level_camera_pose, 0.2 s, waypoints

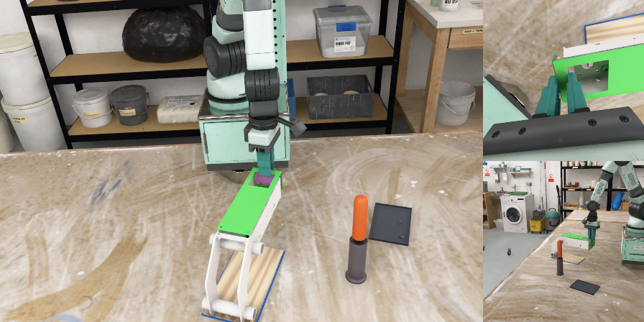R 13 626 942, 0 100 0, -34 0 -94, 16. Camera 1579, -4 54 84, 100 8 0
R503656486500600500466500406016

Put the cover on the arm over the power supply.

R503657485499600500466500406000
